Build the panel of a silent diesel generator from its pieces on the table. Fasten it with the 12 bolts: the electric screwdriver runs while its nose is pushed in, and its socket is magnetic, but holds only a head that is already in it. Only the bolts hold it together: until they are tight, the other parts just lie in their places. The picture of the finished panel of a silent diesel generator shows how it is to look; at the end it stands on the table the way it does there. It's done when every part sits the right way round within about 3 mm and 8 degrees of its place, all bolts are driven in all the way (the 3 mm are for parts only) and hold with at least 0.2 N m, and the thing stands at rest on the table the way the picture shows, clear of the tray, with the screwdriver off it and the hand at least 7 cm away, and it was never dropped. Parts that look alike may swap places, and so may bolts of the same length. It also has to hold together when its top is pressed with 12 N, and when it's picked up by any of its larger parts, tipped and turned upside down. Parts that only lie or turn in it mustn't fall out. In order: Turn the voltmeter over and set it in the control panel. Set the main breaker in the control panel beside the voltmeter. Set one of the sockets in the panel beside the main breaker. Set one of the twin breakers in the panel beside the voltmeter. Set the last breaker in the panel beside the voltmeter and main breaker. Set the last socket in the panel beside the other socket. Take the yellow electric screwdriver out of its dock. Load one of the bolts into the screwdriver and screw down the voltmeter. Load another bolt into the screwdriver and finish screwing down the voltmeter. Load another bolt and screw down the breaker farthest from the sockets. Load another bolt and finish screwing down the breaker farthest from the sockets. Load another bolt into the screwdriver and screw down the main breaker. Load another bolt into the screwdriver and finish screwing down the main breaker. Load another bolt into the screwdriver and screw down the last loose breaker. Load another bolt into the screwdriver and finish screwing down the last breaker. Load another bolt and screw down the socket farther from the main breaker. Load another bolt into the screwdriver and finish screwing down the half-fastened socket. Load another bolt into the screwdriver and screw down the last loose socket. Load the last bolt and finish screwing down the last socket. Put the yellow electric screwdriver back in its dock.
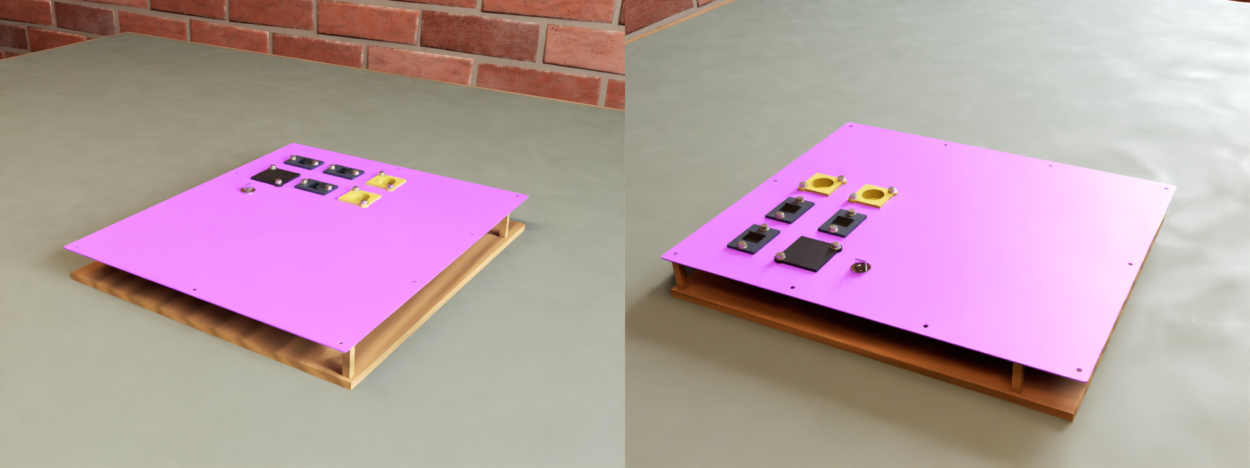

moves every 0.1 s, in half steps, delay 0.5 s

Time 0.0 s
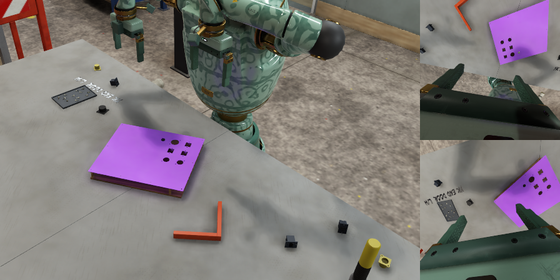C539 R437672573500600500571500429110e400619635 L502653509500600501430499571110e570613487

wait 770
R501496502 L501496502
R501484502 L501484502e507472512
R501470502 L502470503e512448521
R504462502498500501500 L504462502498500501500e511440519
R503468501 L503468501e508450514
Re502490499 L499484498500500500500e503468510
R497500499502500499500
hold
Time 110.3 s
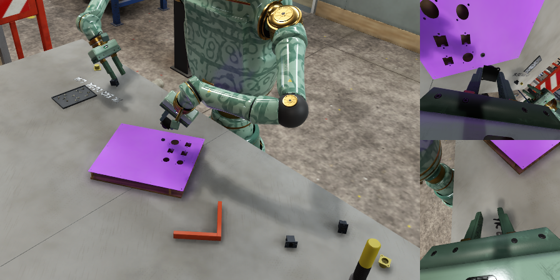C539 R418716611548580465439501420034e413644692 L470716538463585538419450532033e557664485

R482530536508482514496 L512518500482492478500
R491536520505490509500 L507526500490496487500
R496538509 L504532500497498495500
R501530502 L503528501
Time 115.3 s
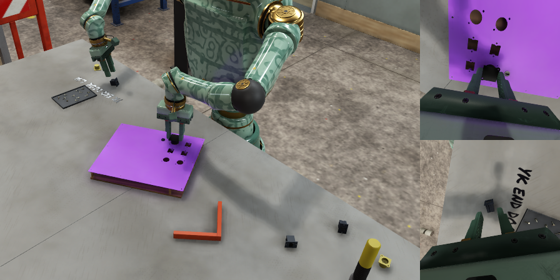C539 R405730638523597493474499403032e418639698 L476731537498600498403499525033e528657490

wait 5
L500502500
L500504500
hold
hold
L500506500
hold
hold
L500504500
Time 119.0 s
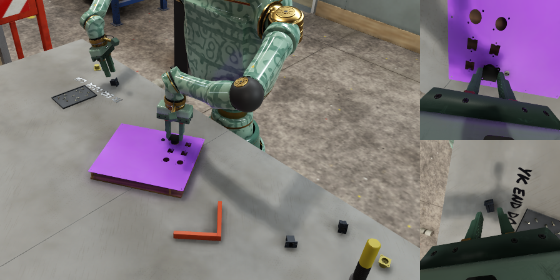C539 R405730638523597493474499403032e418639698 L475731537498600498403499525033e527656490

L501506497
hold
L499506498
L496506498
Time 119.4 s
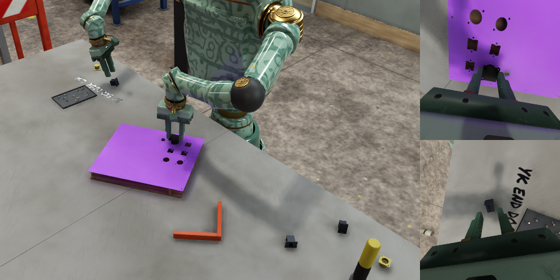C539 R405730638523597493474499403032e418639698 L476731536498600498403498525033e528656490

L496506500
L494504501
hold
L493506504
L500504507
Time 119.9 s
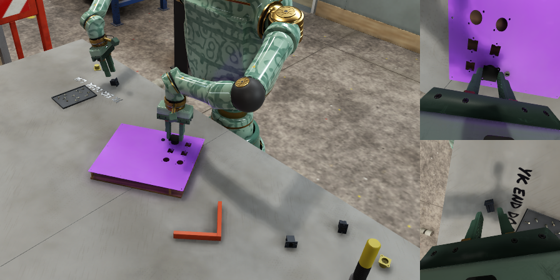C539 R405730638523597493474499403032e418639698 L476731536498600499403499525033e528656490

L504504507
L507506503
L508506502
L511506503
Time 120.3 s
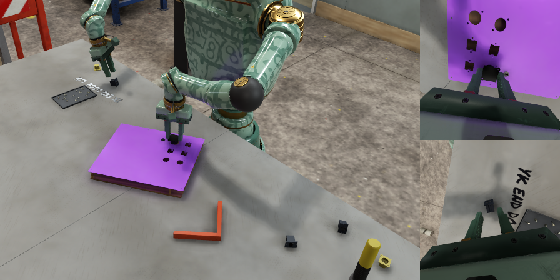C539 R405730638523597493474499403032e418639698 L475731536498600498403499525033e527656490

L513506502
L511506498
L507506496
L504506495
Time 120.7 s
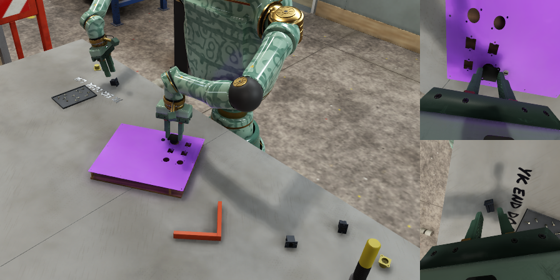C539 R405730638523597493474499403032e418639698 L475731537498600498403498525033e527656490

L501506495
L499506491
hold
L499506491
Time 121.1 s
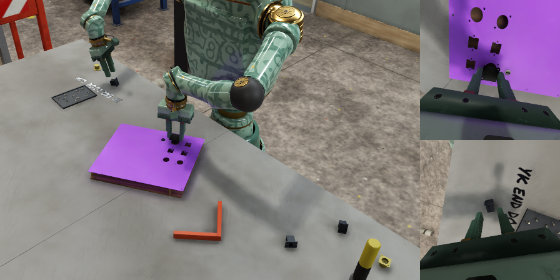C539 R405730638523597493474499403032e418639698 L476731537498600498403498525033e528656490

L499506491
L498506492
hold
L498506492
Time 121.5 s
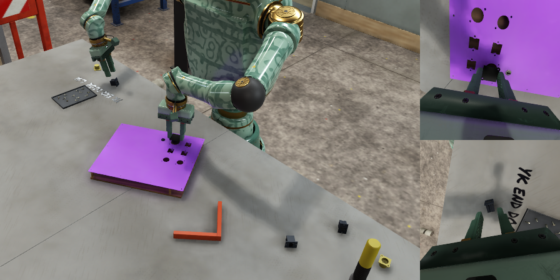C539 R405730638523597493474499403032e418639698 L476731537498600499403498525033e528656490

hold
L497504495
L498502497
L499504498
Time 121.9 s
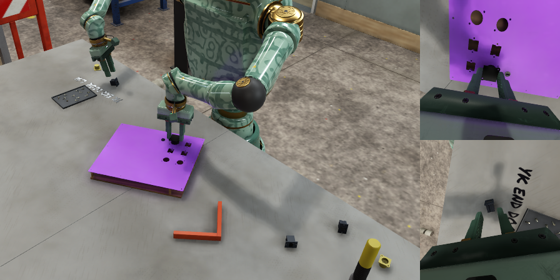C539 R405730638523597493474499403032e418639698 L476731536498600499403498525033e528656490

L499504498500500500500
hold
L500502500
L500504500501498502500
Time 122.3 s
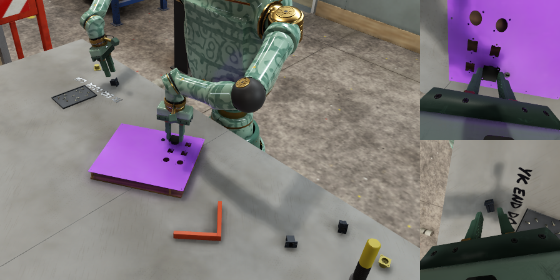C539 R405730638523597493474499403032e418639698 L476732536498600499403499525033e528656490

L500506500
L500506500
L500506500
L500506500
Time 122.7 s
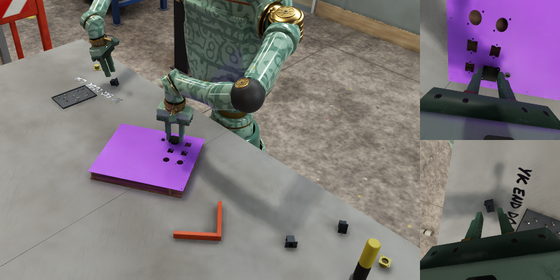C539 R405730638523597493474499403032e418639698 L476732536499600499403499525033e528656490

L500504500
L500504500
L500506500
L500506500
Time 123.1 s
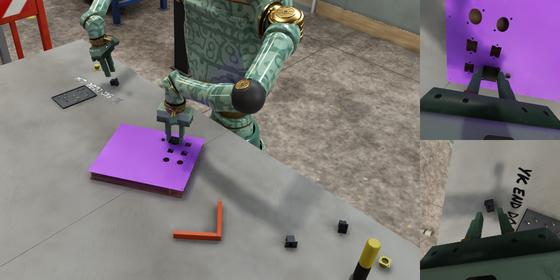C539 R405730638523597493474499403032e418639698 L476733536498600500403498525033e528657490

L500506500
L502508499
hold
L503506501500500500500
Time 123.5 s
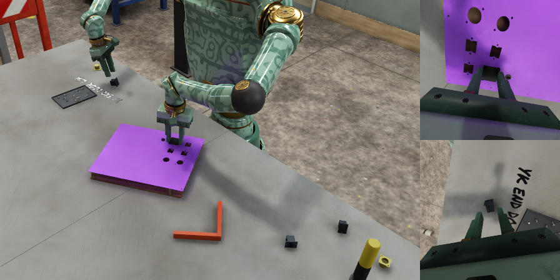C539 R405730638523597493474499403032e418639698 L476734536498600500403498525033e528658490

hold
L503506501502500499500
hold
L500500500498500501500
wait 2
